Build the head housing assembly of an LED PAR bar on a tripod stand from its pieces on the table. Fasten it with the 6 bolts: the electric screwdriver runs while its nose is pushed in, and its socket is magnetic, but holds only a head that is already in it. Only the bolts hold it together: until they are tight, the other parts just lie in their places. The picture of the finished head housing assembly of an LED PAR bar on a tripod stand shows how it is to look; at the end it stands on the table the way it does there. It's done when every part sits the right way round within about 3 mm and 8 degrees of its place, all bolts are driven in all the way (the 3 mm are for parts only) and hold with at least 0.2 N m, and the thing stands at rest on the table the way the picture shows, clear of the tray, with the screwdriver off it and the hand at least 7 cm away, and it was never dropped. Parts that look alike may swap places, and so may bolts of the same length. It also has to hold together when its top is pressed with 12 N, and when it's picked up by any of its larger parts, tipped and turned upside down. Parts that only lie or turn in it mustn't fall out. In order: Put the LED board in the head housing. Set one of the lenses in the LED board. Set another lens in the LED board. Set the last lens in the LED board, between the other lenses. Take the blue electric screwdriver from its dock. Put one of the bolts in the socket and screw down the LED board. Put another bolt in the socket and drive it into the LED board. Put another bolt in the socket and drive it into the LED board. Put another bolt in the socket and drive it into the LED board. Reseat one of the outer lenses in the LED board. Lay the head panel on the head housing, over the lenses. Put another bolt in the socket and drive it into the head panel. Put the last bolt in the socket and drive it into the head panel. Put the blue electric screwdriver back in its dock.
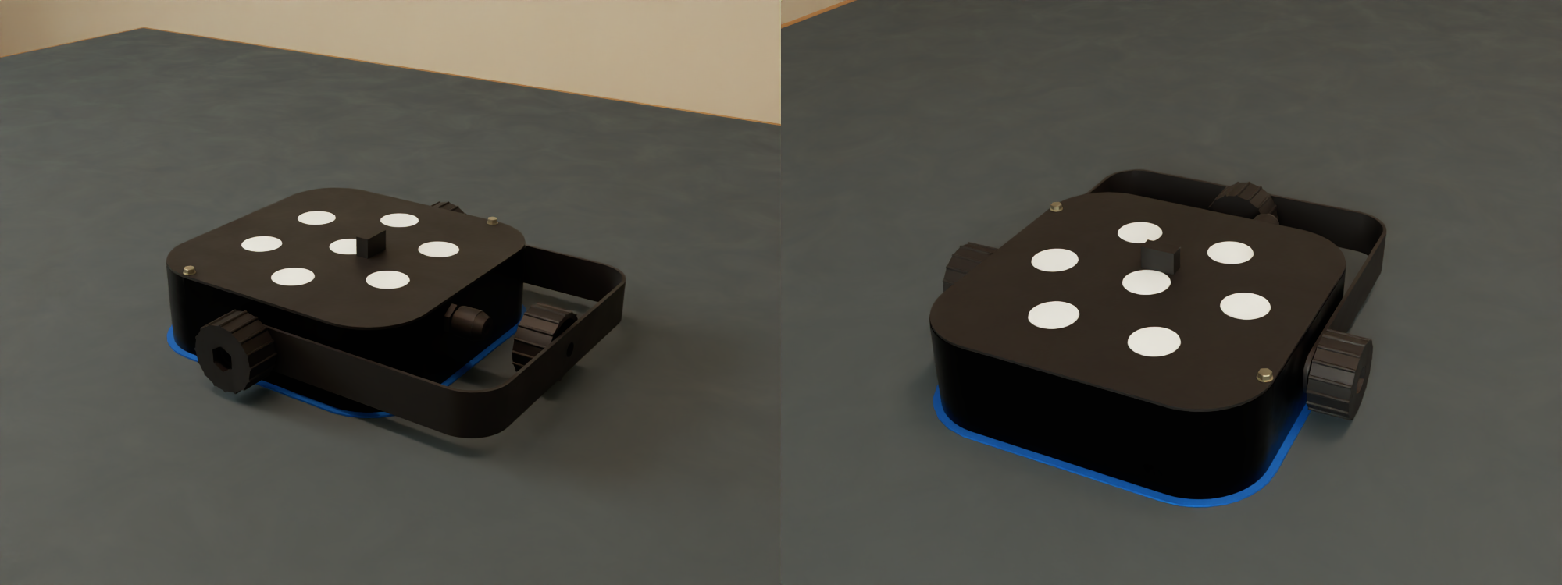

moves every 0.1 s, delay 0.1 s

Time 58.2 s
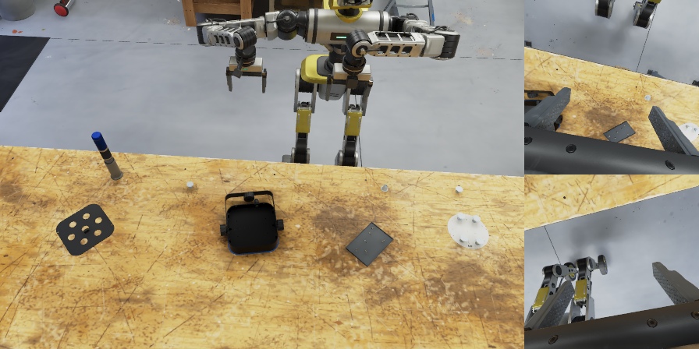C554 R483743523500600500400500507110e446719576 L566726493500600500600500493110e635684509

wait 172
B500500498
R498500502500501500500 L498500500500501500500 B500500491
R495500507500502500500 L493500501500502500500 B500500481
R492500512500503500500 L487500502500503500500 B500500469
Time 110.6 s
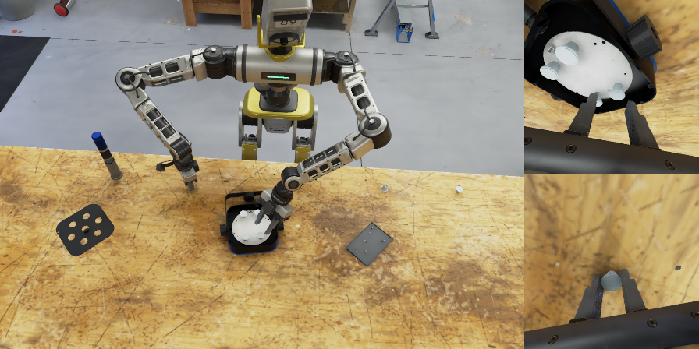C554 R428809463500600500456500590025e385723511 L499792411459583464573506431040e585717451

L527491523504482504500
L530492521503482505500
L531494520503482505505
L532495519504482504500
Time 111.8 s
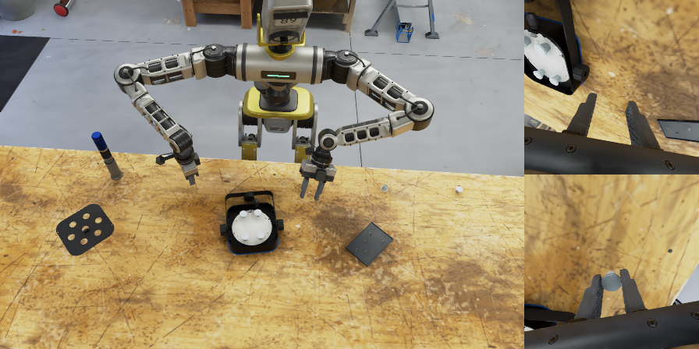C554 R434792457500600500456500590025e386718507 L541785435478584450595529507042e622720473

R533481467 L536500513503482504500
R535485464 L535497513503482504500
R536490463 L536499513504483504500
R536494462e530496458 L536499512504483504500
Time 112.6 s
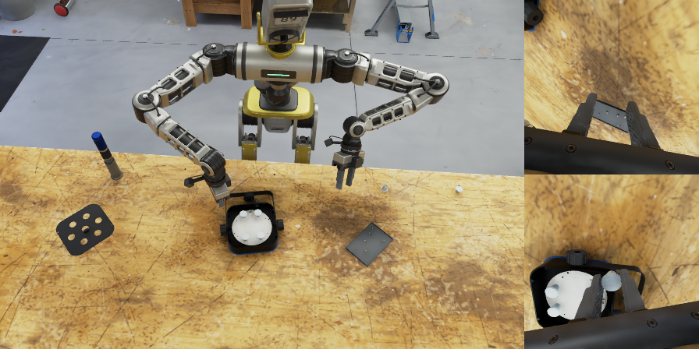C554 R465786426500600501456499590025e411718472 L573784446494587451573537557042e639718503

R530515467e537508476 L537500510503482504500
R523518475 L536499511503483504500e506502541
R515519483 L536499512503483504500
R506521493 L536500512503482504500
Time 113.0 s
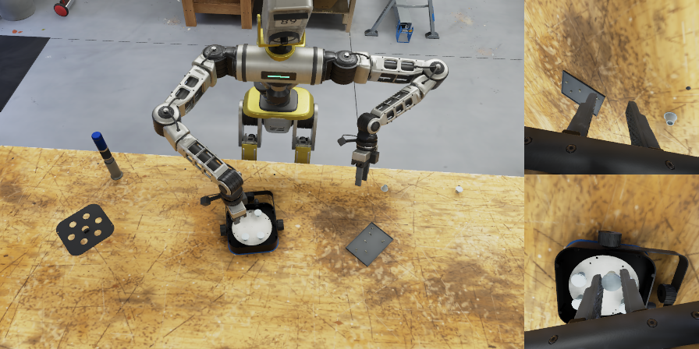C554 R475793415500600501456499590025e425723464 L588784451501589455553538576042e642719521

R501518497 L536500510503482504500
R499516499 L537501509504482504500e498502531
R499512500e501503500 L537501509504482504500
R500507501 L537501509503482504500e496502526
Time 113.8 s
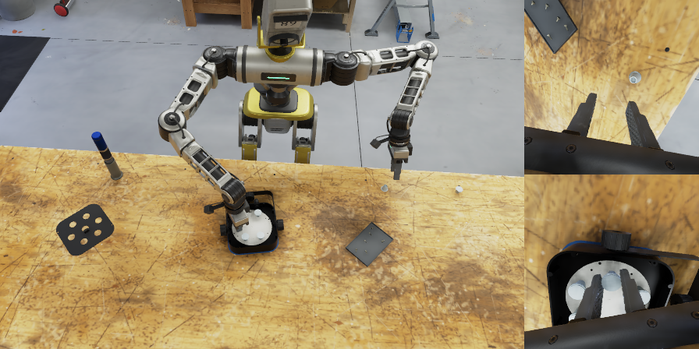C554 R476800414500600500456500590025e426726463 L620785459510594468501532595042e639718543

L537502508503482504500
L537502507504482504500
L537503506504482504500
L537504506503482504500e500503500
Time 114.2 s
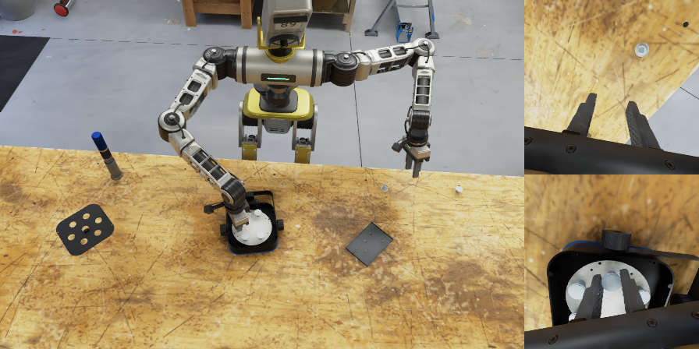C554 R476800414500600500456500590025e426727463 L634786462511596475477527593042e638719546

Re500497501 L538504506503482504500
L538504505503482504500e501502495
L537505504503483504500
L537506504504483504500
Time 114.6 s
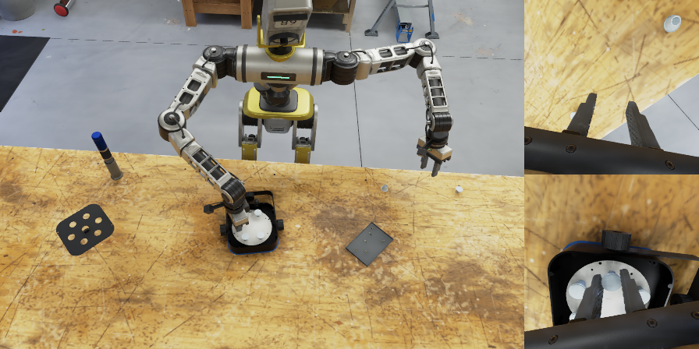C554 R476801414500600500456500590025e426727463 L653788465510598483448520583042e639720544

L537505502504482503500
L537508501503482503500
L537509500503482504500
L536511497503482504500
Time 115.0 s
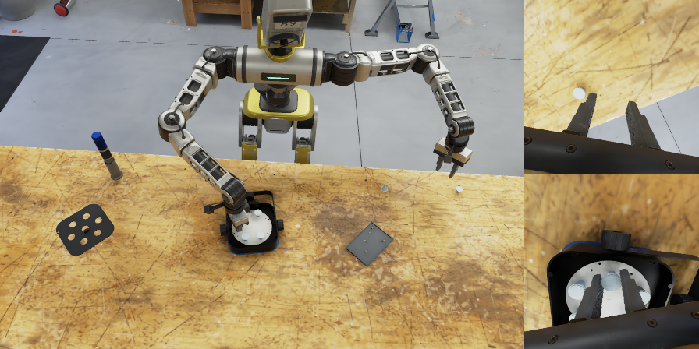C554 R476800414500600500456500590025e426726463 L669791465507599491426512567042e640719536

L533513494504483504500
L528514490504483504500
L522515487503482503500
L513515486503483503500e497498459
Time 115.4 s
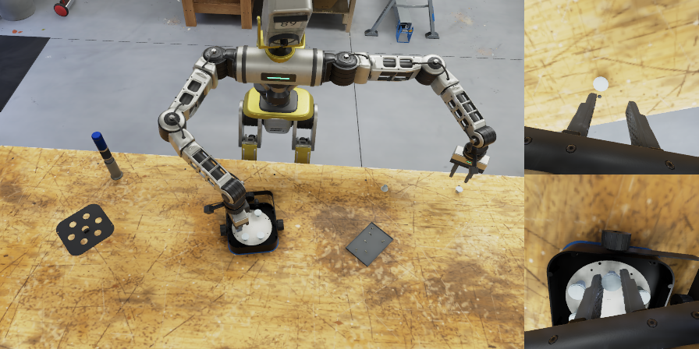C554 R476800414500600500456500590025e426726463 L680796462503600497413504548042e642720524

L506515488503486503500
L503514493501492501500
L502513498500497500500
L501507500
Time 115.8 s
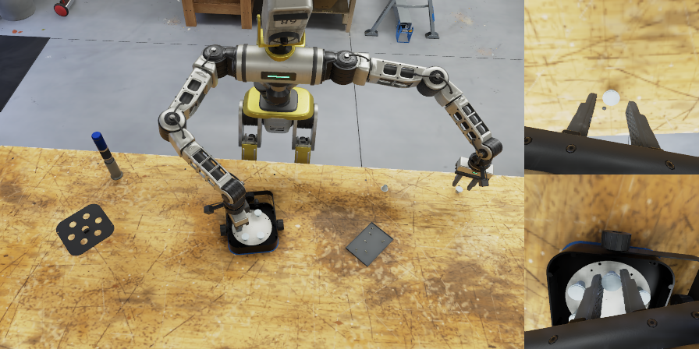C554 R476800414500600500456500590025e426726463 L683803458499600500405499533042e640720509

hold
hold
hold
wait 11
R500502500
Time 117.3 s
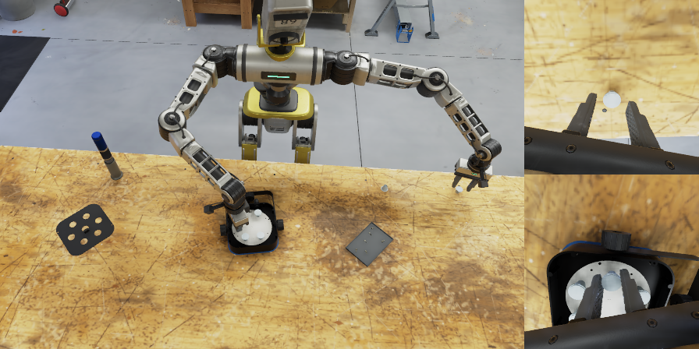C554 R475800414500600500456500590025e426726463 L683804458500600500405500533042e640721509

R499504500
R499506500
R500506500
hold
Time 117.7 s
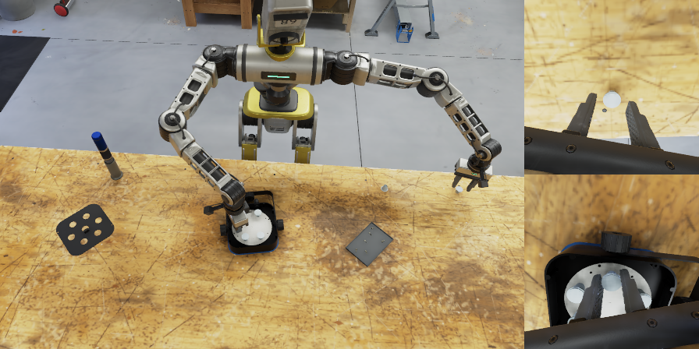C554 R475802414500600500456500590025e427726463 L683804458500600500405500533042e640721509

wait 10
R500501500
R500500499
R501500500
R501500502
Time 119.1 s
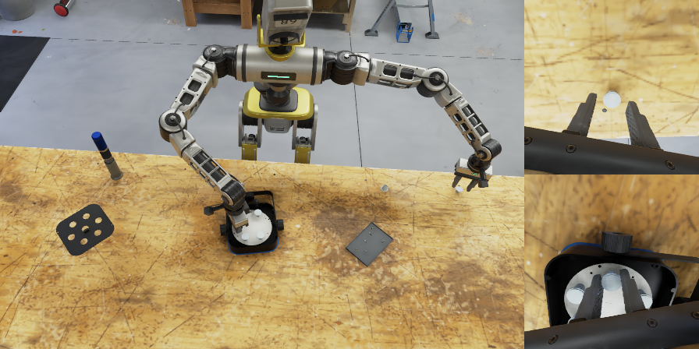C554 R475802414500600500456500590025e427727463 L683804458500600500405500533042e640721509

hold
R498500499
R500500499
R502501500
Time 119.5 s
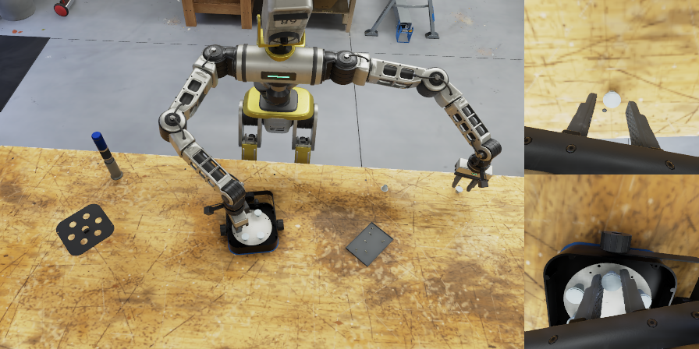C554 R475802414500600500456500590025e427727463 L683804458500600500405500533042e640721509

R501501501
R498501501
R499501500
R501501499
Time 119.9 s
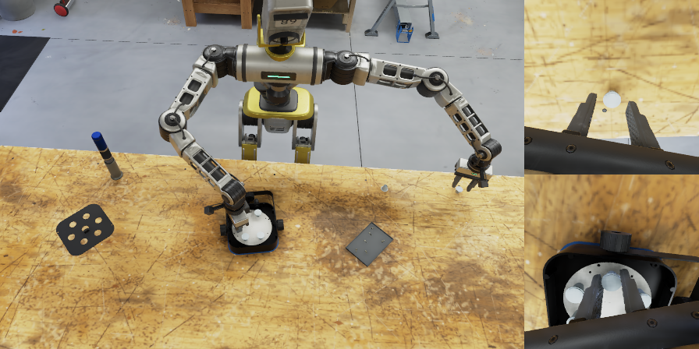C554 R475802414500600500456500590025e427727463 L683804458500600500405500533042e640721509

R501501500
R499501501
hold
R500501499
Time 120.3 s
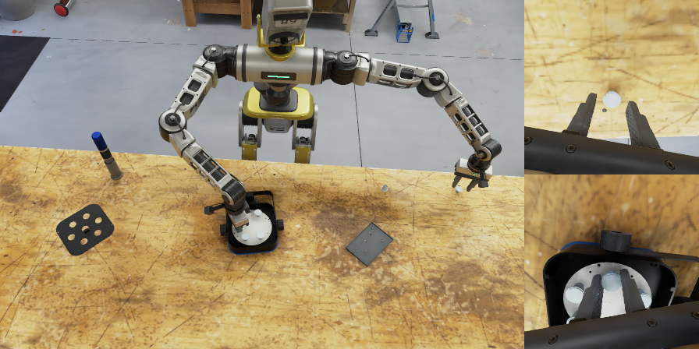C554 R475802414500600500456500590025e427727463 L683804458500600500405500533042e640721509

hold
R500501500
R500502500
hold
hold
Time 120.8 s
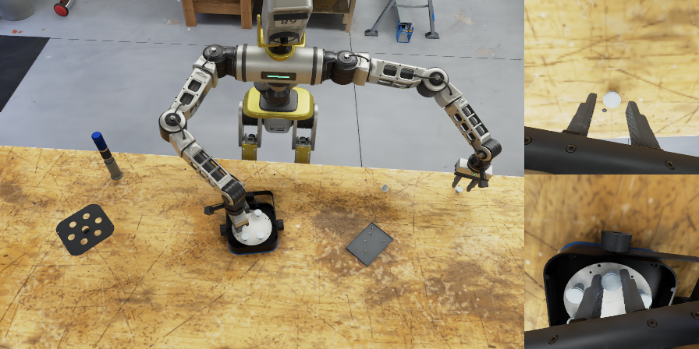C554 R475802414500600500456500590025e427727463 L683804458500600500405500533042e640721509

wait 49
R500502500500500500514
R500502500500500500511
hold
R500495500 L500506500
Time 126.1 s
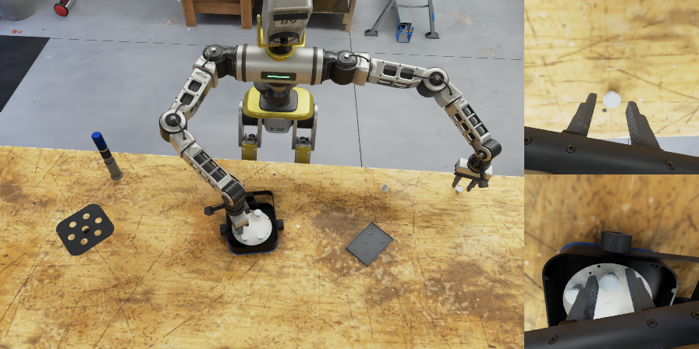C554 R475803414500600500456500590036e427727463 L683804458500600500405500533042e640721509

R500489500 L499514500
R499481500500499500500 L499516500
R498474502500497500500 L500511500500500500460
R492468507500495500500 L500504500500500500460
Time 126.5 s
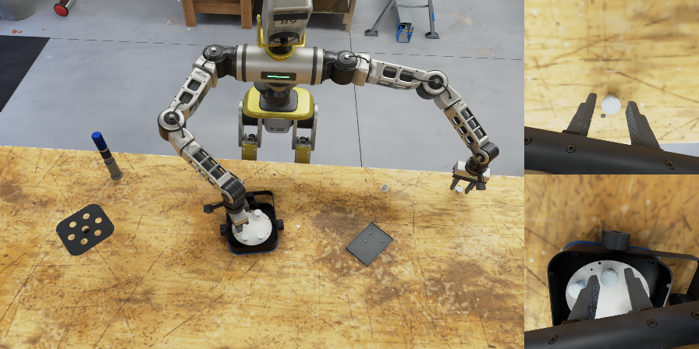C554 R475797414500600500455500589036e425723464 L683809458499600500405499533042e639722506

R482466513500494500500 L500501500500500500460
R472470521500493500500
R465477527500492500504
R461485530500492500500
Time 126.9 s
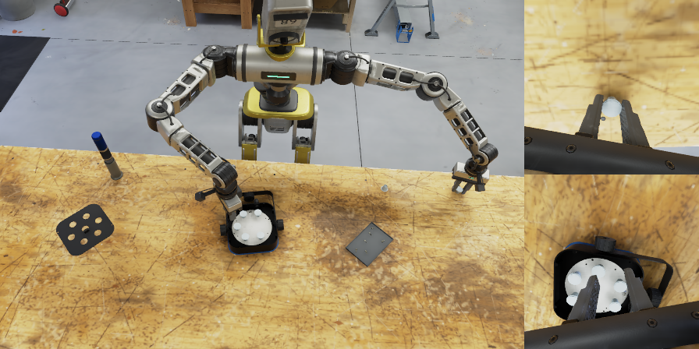C554 R466783421500600499447501585036e411716471 L683809458499600500405499533025e639722506

R459491532501492500500
R458496532501492500500
R458499532501492500500
R458502533501492500500 L500496500
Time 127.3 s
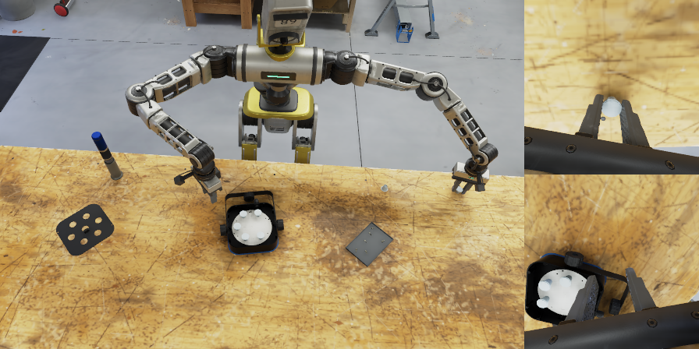C554 R450780433500600499438501578040e399715483 L683809458499600500405499533025e639722506

R459503533500492500500 L500489500
R459504532500492500500 L497481499
R458504532501492500500 L492475498500502500500
R458505532501492501500 L480473496500503500500
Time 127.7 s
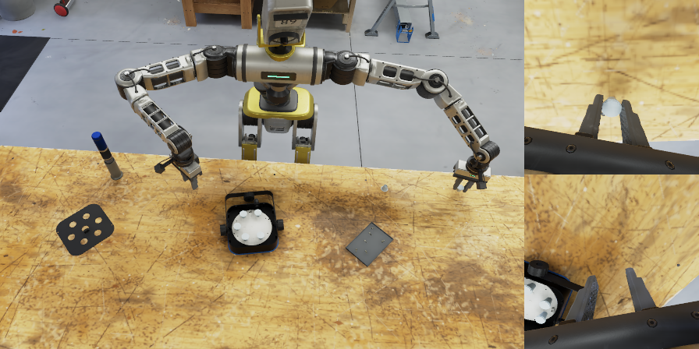C554 R432781447501600499429501570040e387716503 L682805458500600500405500533025e640721508

R458507532500492501500 L467474493500503500500
R459508532500492500500 L458477491500504500500
R460508531501492500500 L453482489500504500500
R463507527501492500500 L451487489501504501500
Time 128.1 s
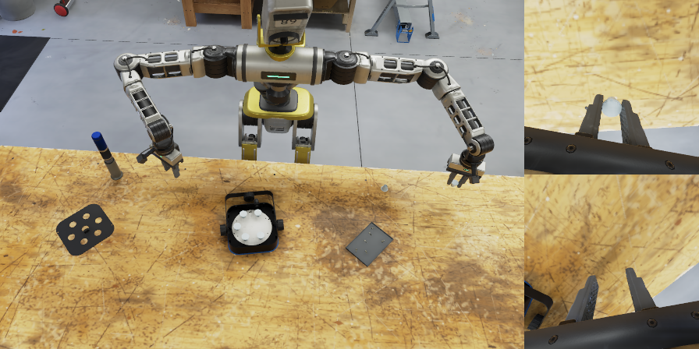C554 R412784462501600499420501560040e382718530 L667793454500600500408501538025e641718520

R468506524500492500500 L449491489501504501500
R476504518500493501500 L448493489500504501500
R484503512500494501500 L448493489500504500500
R492502506500496500500 L449494488500504501500
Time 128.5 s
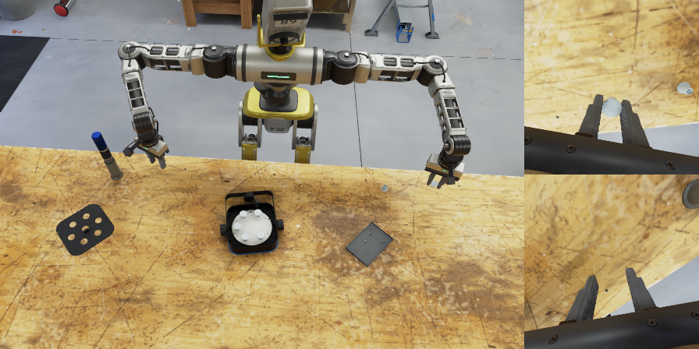C554 R399786472500600500414500550040e382718541 L645788450500600500410500544025e641718519

R497501502 L449496489500504501500
L449496489500504501500
L449496489500504500500
L449496489500504500500
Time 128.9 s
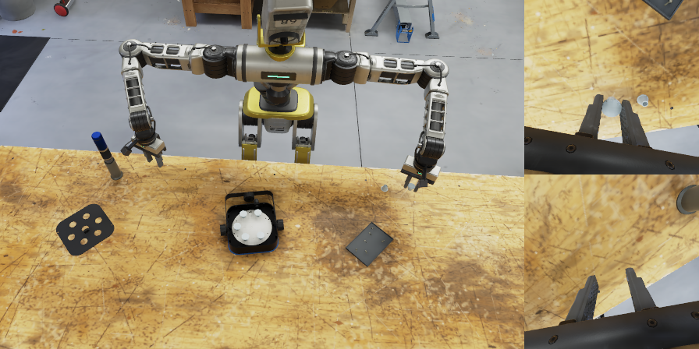C554 R398786473501600500412501548040e382718542 L623786444500600500413500549025e641718512

L449497489500504500500e494498471
Re500504500 L449498489500504501500
L449499489500504501500e489498466
Re500504500 L449499490500504500500
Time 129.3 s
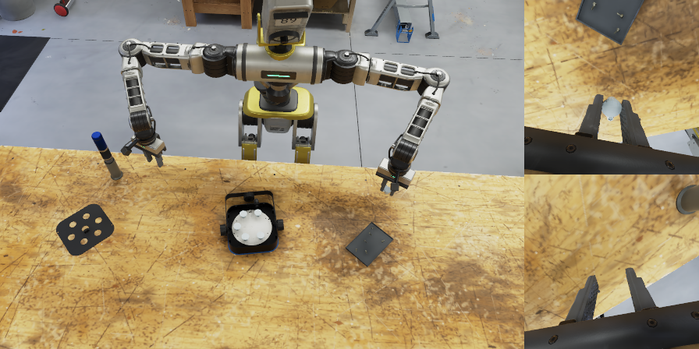C554 R398787473501600500412501548040e382717542 L601786440500600500416500554025e637719499

L449497488500503500500e483494462
Re500506500 L450499489500503500500
L449498488499504500500e477495461
Re500506501 L449501490500504500500
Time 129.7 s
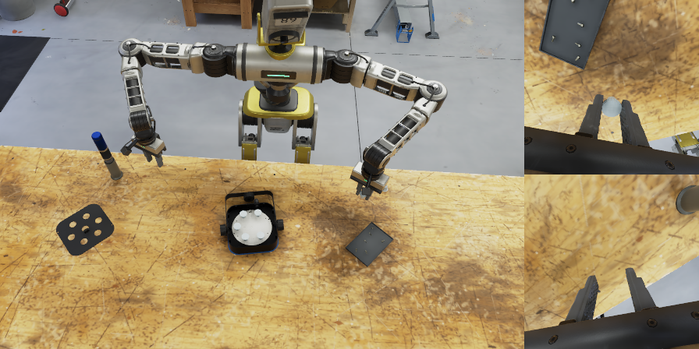C554 R398787472500600500413501548040e382718542 L579785435500600500419500558025e629718482

L449499488500504501500
L450502489501504501500e467500465
L449501488500504500500
L449502489499504500500
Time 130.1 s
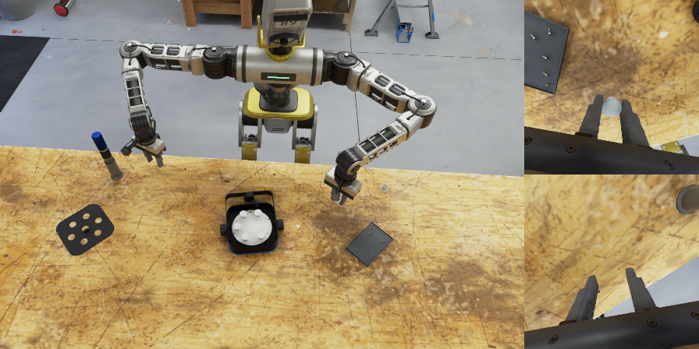C554 R398786472501600500412501548040e382718542 L559785430500600501422500563025e618718470

L449503489499504500500
L450503488500504501500
L450504488500504501500
L450505488499504500500
